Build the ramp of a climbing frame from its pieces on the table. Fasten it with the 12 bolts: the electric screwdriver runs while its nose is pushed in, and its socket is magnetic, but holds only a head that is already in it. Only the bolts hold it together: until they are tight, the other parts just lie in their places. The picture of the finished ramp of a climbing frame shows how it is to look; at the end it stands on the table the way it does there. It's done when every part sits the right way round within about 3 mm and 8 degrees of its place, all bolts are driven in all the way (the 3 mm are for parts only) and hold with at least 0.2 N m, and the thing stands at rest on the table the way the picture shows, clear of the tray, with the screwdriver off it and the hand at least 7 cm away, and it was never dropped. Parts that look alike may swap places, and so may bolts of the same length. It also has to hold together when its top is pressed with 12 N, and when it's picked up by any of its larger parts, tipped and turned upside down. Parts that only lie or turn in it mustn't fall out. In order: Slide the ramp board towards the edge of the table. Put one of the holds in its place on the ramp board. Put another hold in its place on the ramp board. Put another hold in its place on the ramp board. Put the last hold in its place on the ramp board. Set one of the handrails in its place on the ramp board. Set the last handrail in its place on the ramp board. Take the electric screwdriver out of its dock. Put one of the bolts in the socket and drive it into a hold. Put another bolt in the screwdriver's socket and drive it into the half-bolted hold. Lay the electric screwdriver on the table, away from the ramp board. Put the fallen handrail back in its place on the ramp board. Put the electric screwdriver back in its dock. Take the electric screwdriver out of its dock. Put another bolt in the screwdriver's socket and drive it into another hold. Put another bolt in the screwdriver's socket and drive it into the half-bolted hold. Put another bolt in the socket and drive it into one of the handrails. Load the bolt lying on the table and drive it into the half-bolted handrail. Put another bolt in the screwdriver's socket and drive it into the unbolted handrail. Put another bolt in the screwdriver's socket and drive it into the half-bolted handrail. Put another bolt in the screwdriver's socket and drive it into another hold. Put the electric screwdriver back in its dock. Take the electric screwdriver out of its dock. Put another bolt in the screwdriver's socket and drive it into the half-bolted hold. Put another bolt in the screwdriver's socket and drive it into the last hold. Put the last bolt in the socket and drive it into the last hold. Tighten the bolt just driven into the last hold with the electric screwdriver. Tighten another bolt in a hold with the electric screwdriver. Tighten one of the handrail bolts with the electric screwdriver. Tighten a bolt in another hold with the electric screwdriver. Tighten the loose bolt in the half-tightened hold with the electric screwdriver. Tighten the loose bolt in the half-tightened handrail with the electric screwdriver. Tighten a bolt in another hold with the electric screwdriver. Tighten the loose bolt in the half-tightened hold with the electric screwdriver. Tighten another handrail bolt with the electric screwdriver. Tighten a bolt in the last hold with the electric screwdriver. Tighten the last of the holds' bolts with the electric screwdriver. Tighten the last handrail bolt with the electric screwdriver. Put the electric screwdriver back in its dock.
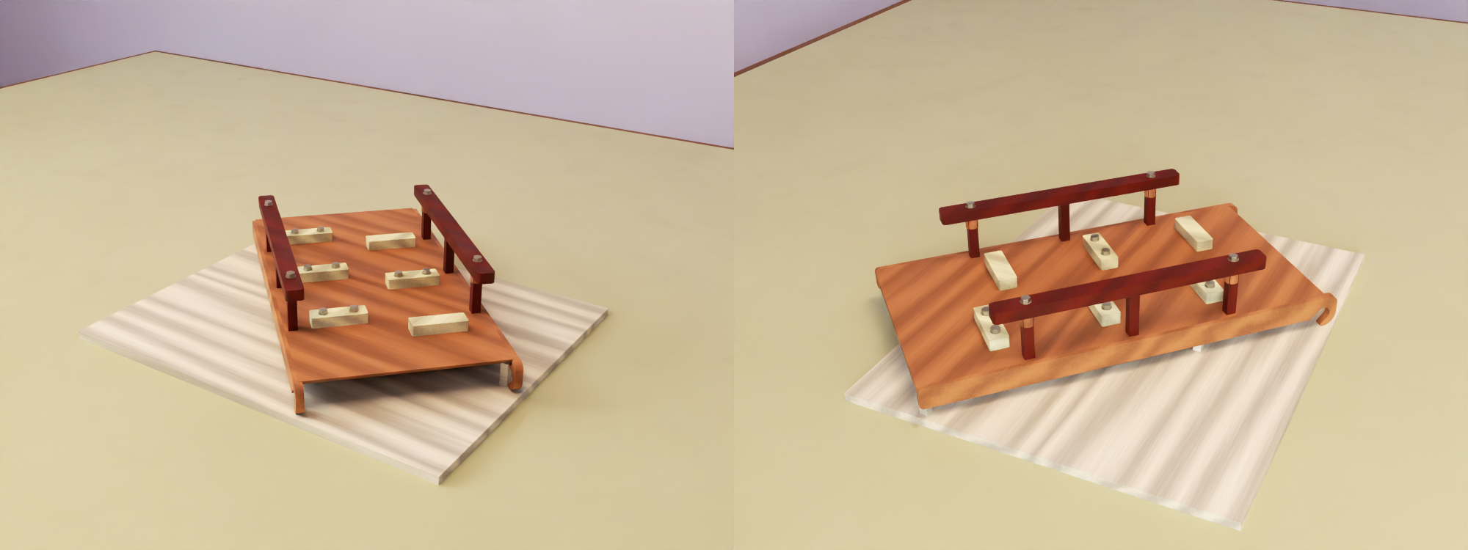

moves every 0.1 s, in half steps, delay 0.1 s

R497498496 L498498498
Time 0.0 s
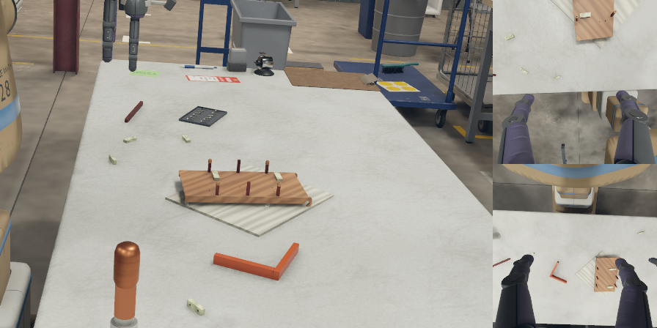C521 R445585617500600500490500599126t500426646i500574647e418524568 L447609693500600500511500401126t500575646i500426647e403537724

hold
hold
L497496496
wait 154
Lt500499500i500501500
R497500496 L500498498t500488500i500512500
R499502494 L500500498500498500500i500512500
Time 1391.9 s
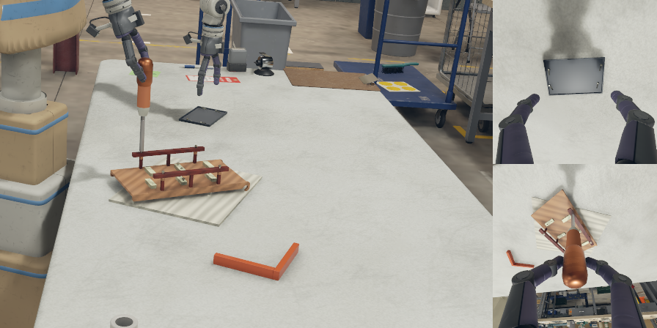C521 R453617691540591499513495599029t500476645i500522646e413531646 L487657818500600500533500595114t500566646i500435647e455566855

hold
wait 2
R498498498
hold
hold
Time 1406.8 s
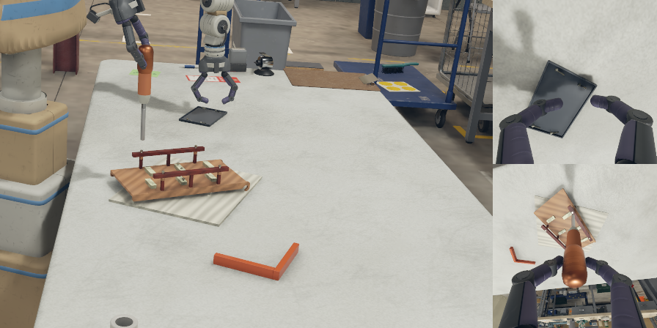C521 R453610691540592499513495599029t500476645i500521646e410526646 L492674828507600500598493521039t500531633i500476630e453572857

L502522510502532498500t500499497i500493503
L499526504502520498500t500502499i500487505
L496524501
L498514502t500498500i500497501
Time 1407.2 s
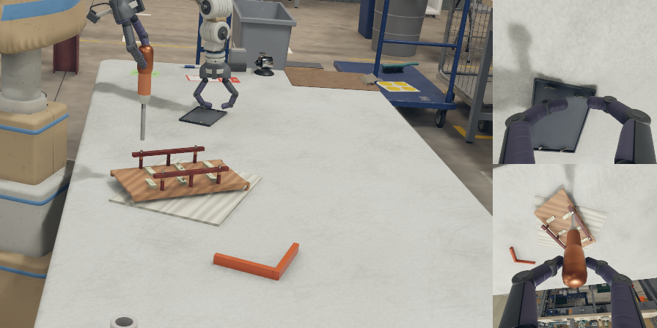C521 R453610691540592499513495599029t500476645i500521646e410526646 L494680831509600500599491494030t500526630i500480629e454573855

L498506500i500501501
L498504500t500495500
Li500500501
Lt500495498i500505499
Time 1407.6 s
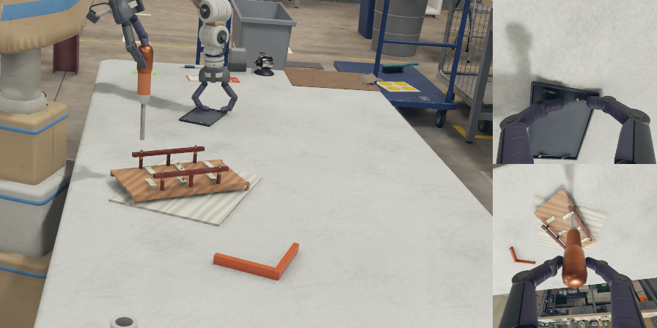C521 R453610691540592499513495599029t500476645i500521646e410526646 L493682831509600500599491493031t500524630i500477629e454574855

Lt500493496i500510497
Lt500492496i500511496
Lt500494498i500508498
Lt500504503i500496505
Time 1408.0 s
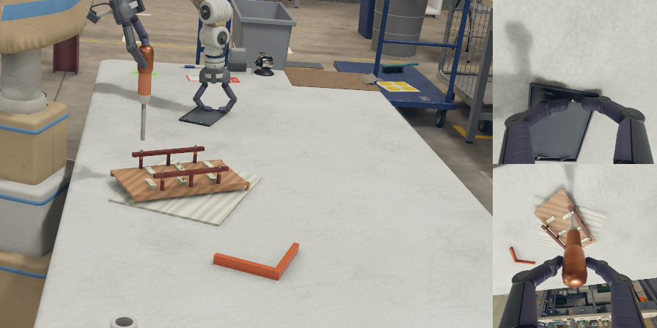C521 R454610691540592499513495599029t500476645i500521646e410526646 L494683831509600500599491493014t500516627i500485626e454575855

Lt500505504i500494506
Lt500502503i500496505
Lt500499500i500499502
Lt500495498i500503500
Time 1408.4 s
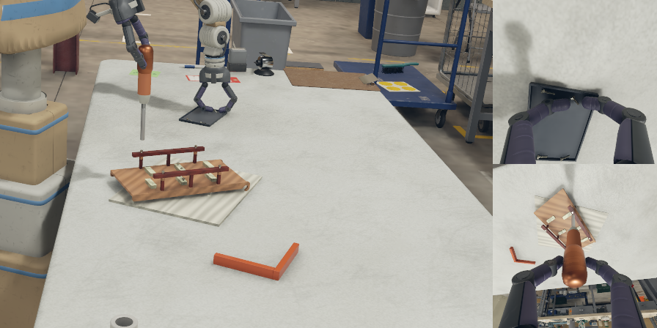C521 R453610691540592499513495599029t500476645i500521646e410526646 L494682831509600500599491494015t500518629i500486628e454574855

Lt500492497i500508498
Lt500491496i500511496
L498496498i500510496
Lt500495499i500507498
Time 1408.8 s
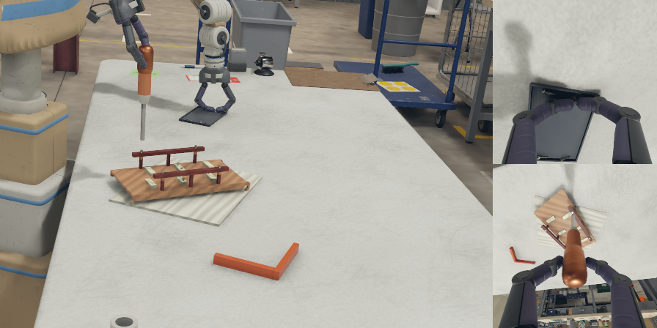C521 R453610691540592499513495599029t500476645i500521646e410526646 L494682831509600500599491494001t500510627i500493626e454575855

Lt500495498i500506498
Lt500494499i500506499
Lt500494498i500507498
Lt500495499i500506499
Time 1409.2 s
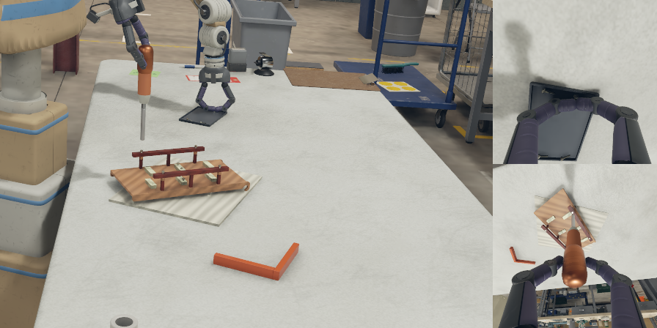C521 R453610691540592499513495599029t500476645i500521646e410526646 L494682831509600500599491494000t500508627i500495626e454574855

Lt500498500i500501501
Lt500502502i500496504
L498500500t500506501i500492503
L498502500t500506501i500490504
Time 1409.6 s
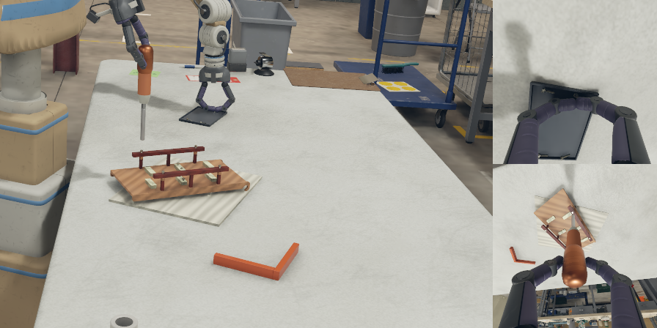C521 R453610691540592499513495599029t500476645i500521646e410526646 L494682831509600500599491494000t500508629i500495627e454574855

Lt500502500
L498500500t500500501i500495503
Lt500498500i500500502
L496502501t500495498i500506499
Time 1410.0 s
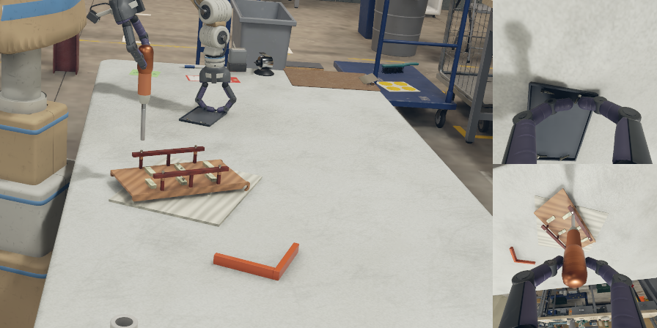C521 R453610691540592499513495599029t500476645i500521646e410526646 L494682831509600500599491494006t500512629i500490628e454574855

L496504501t500492495i500511495
Lt500492496i500511495
hold
Li500509496
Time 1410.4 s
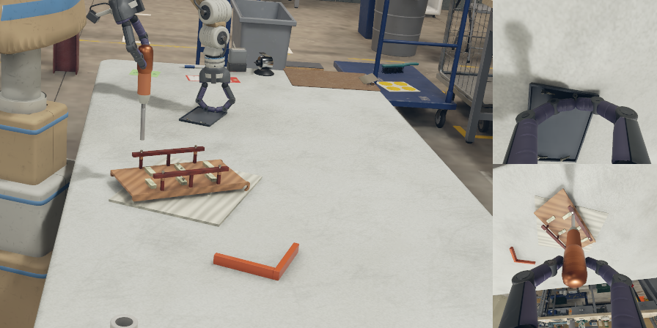C521 R453610691540592499513495599029t500476645i500521646e410526646 L494682831509600500599491494000t500508628i500494627e454575854

L498500500t500494497
L498496500i500510495
L496494499t500493497
L493494495i500511494
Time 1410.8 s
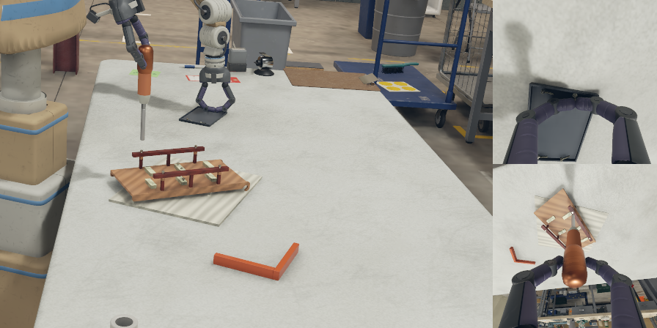C521 R453610691540592499513495599029t500476645i500521646e410526646 L494682831509600500599491494000t500508628i500493628e454574855

L488494488t500493496
L484494483t500493496i500512493
L484496479
L484496479
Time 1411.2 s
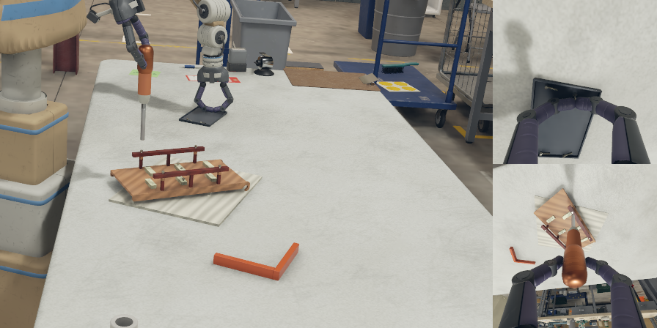C521 R453610691540592499513495599029t500476645i500521646e410526646 L492682829509600500599491494000t500507629i500494629e454574855

L484498481
L489496484t500493496
L494496491t500496498i500506496
Lt500501500i500501500
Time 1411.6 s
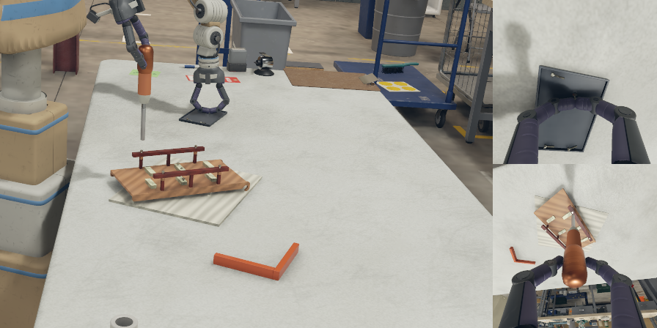C521 R453610691540592499513495599029t500476645i500521646e410526646 L490682826509600500599491494000t500507629i500494629e454574855

Lt500502500i500498500
Lt500504500i500496500
hold
Lt500503501i500496501
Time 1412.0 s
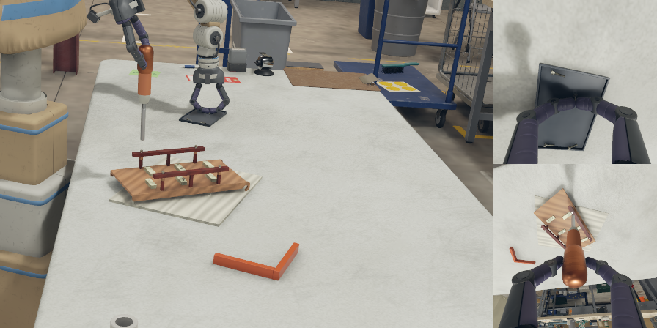C521 R453610691540592499513495599029t500476645i500521646e410526646 L490682825509600500599491494000t500509629i500493629e454574855

Li500497501
Lt500502501
L496494499t500501500
L496490499i500498501
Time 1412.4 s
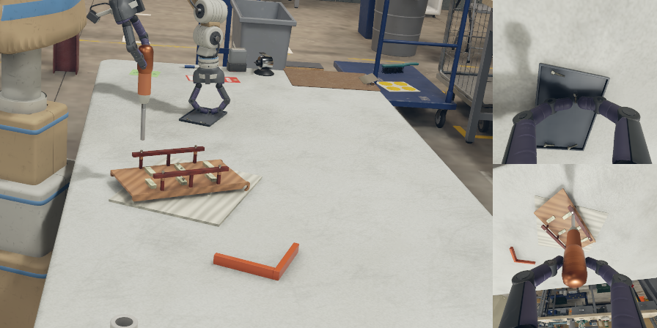C521 R453610691540592499513495599029t500476645i500521646e410526646 L490682825509600500599491494007t500513630i500489630e454574855

L498482498
L500470498i500499500
L498460498
L498452498
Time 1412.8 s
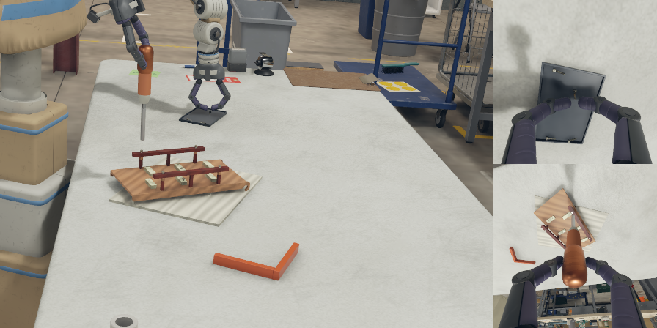C521 R453610691540592499513495599029t500476645i500521646e410526646 L490678825509600500599491494009t500513630i500487630e454573856

L498456498
L498466498
L498478498
hold
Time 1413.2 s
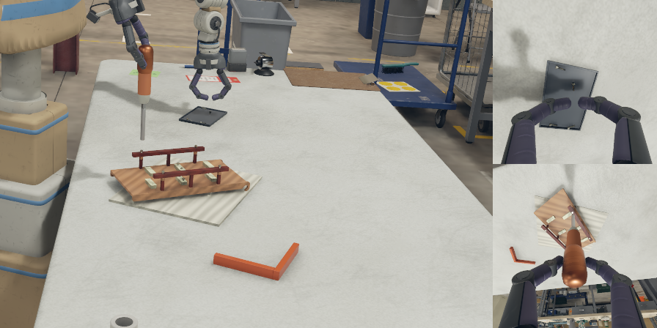C521 R453610691540592499513495599029t500476645i500521646e410526646 L490670825510600500599490494009t500513630i500487630e453569858

hold
hold
Ri500467485
hold
hold
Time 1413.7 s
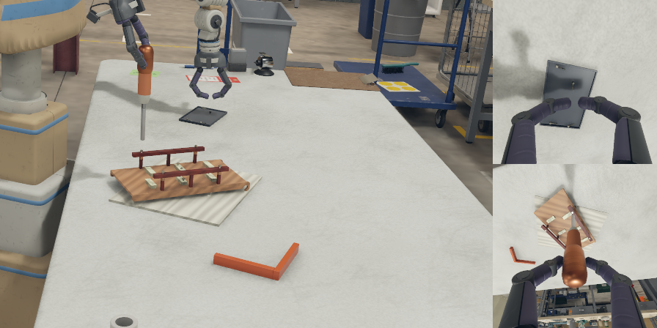C521 R453610691540592499513495599029t500476645i500521646e410526646 L490670825509600500599491494009t500513630i500487630e453568858

Rt500524490i500467484
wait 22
L498500498
L498506500500500502500
L498516500501502506500
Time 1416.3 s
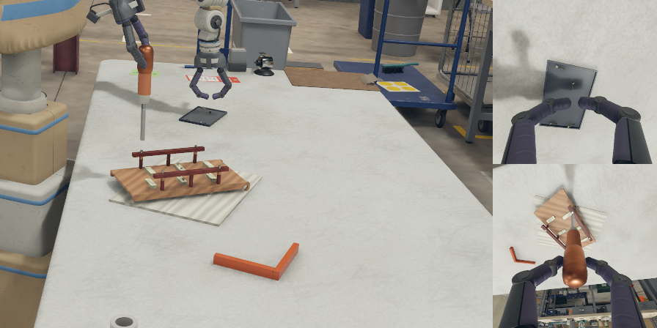C521 R453610691540592499513495599029t500476645i500522646e410526646 L490670825509600500599491494009t500513630i500487630e453568858

L500520500499502506500
L500516498499500504500
L498506498500500502500
L496500499
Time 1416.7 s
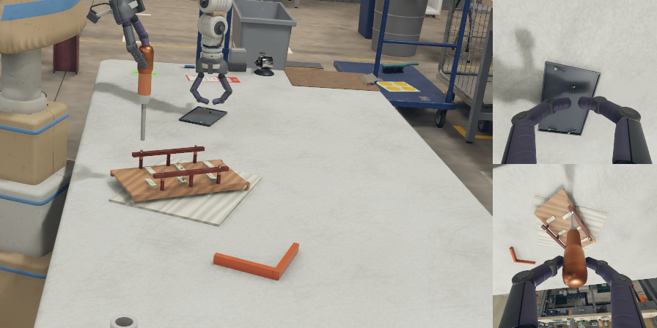C521 R453610691540592499513495599029t500476645i500522646e410526646 L490674825505600499600495493009t500513630i500487630e454570856

hold
hold
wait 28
L498502498
L498510498
